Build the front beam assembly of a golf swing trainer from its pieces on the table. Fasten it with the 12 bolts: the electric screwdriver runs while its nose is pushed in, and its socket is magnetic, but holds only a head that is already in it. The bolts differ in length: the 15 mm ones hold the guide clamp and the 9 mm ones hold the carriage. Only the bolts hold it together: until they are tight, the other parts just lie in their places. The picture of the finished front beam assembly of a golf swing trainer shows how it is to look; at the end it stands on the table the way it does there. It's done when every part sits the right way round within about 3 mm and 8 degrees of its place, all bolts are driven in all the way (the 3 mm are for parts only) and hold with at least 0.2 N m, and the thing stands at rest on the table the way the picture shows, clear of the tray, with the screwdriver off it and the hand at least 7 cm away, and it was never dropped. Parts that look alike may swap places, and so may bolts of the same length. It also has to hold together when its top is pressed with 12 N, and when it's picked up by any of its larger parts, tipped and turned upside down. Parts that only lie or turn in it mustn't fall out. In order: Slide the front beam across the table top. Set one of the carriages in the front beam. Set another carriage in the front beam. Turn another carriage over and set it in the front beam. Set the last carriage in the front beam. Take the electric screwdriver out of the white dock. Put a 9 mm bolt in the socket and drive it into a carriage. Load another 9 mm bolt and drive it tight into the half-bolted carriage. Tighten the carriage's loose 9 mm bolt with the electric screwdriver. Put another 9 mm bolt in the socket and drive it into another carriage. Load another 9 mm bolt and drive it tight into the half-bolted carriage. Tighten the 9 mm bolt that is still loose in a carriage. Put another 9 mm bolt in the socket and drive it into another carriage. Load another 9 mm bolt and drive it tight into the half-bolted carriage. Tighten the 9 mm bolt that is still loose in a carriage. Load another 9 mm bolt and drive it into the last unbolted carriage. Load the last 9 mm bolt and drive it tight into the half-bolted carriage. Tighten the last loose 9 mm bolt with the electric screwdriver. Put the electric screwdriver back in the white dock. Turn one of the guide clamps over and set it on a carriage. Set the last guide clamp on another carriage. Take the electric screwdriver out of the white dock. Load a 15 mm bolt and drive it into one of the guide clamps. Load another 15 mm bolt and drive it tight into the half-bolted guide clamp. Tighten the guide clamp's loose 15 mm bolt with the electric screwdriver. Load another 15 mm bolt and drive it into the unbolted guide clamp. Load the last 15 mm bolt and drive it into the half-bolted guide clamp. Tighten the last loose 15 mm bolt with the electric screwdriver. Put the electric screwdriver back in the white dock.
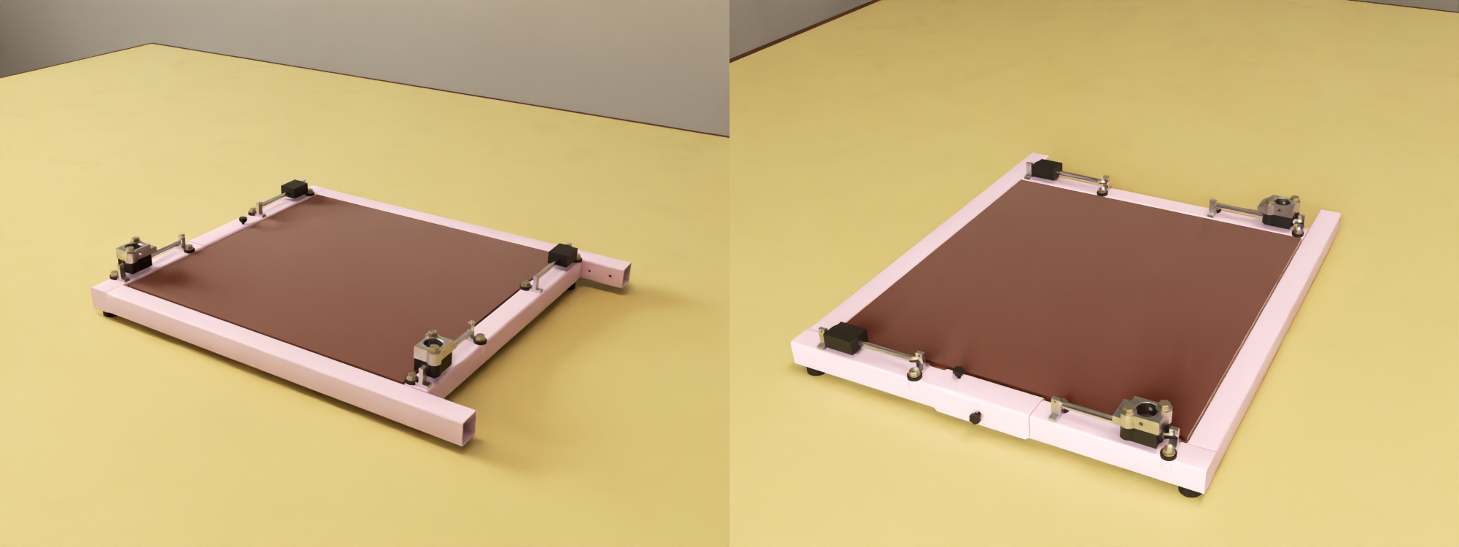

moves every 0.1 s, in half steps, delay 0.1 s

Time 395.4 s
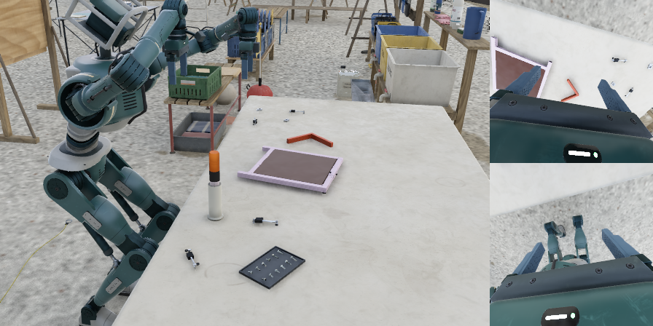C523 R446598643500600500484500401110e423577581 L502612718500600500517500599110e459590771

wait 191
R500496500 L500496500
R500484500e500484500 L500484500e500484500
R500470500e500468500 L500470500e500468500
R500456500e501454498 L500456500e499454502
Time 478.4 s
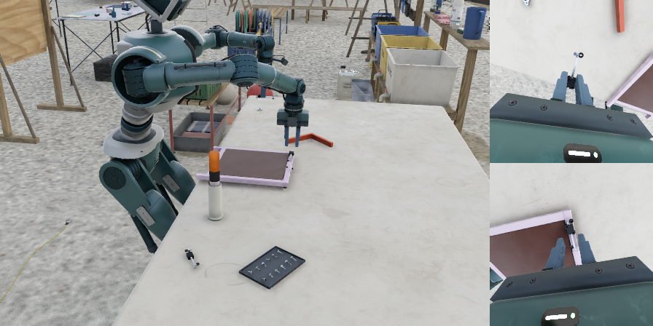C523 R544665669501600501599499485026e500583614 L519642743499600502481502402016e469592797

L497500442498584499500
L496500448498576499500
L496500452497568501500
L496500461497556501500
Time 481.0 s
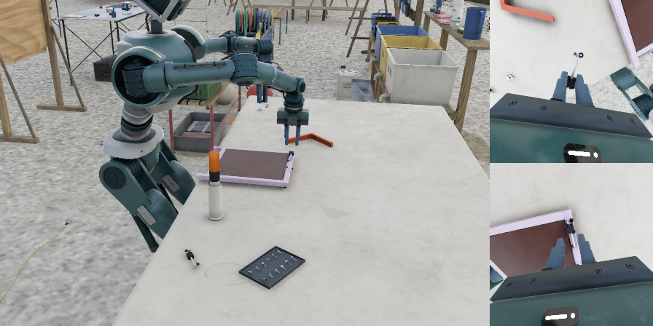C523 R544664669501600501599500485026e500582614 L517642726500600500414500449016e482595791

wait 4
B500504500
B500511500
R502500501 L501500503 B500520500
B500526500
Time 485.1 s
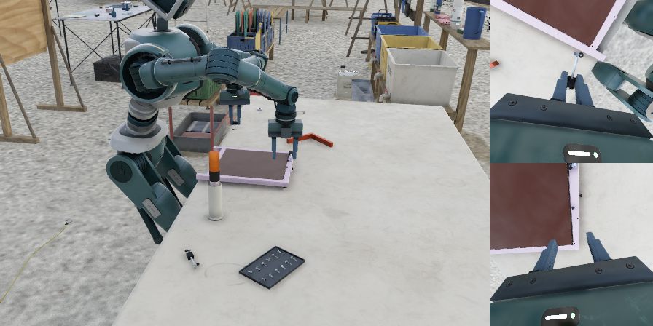C523 R533661625501600501600499502056e483572579 L488657695500600501400500501016e513612765

R475504403499494502500 L460540435500524500500
R474506402499492502500 L467538448498520499500
R473504403500492500500e432526441 L477530467498514499500
R472500401500492500500 L487520482
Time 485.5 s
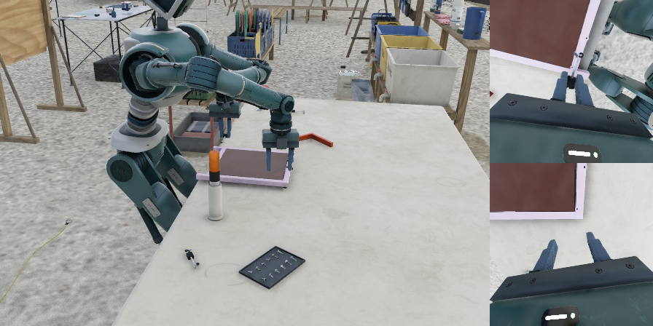C523 R528661604501600501600499507056e470577565 L481665684501600500401501516016e515618751

R476502396500492500500 L494510490500502500500
R479500396498492499500
R476502396497494501500
R475502400499494502500
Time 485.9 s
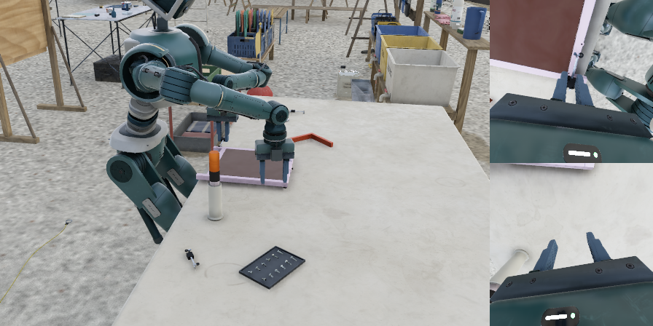C523 R522662581501600501599499513056e456580556 L480667683501600500401501517016e515619749

R476502401500492500500
R475500403500492500500e450522480
R473498403499492502500
R465500409500494500500
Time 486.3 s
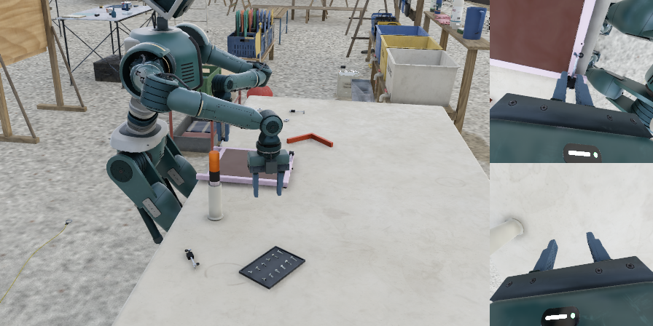C523 R517662560500600501598500518056e445584552 L480666683501600500401501517016e514619749

R460500419498494499500
R449498427498492499500
R440498431500492500500
R431500431500492500500
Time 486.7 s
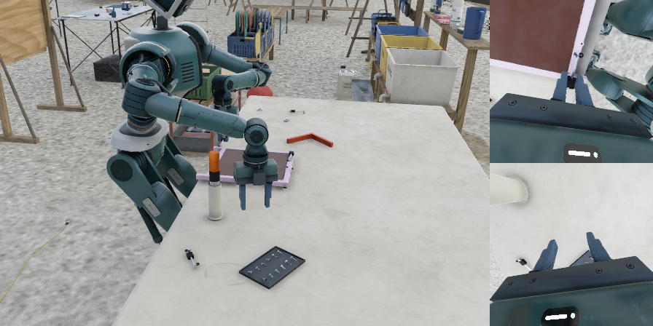C523 R506662544501600501597499524056e433586549 L480667683501600500401500517016e514619749

R425500428500492500500
R424500427500492500500
R425500432499494502500
R426504435499494502500e443520505
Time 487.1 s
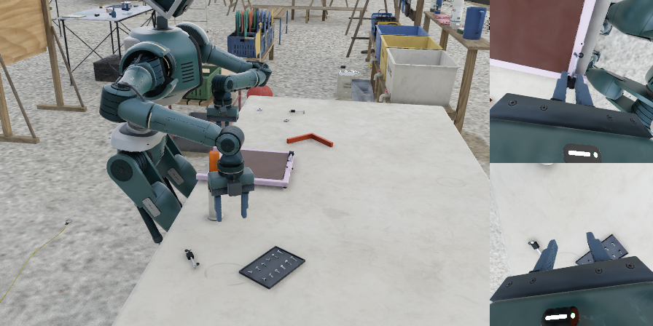C523 R490662528500600501596499529056e419589549 L480667683501600500401501517016e514619749

R430508437500492500500
R435514440500492500500
R441520445498494499500
R454524459497496501500
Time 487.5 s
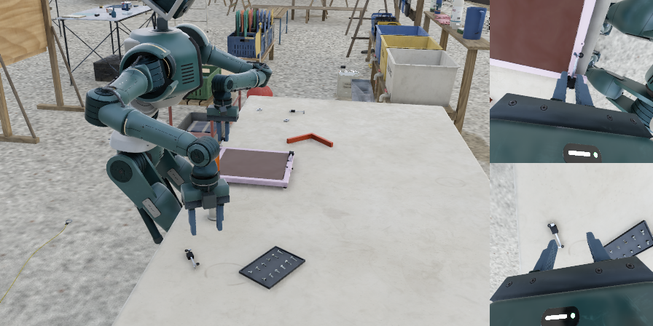C523 R475664516501600501594499534056e410592551 L480666683501600500401501517016e515619749

R470522472499496502500
R484516484
hold
hold
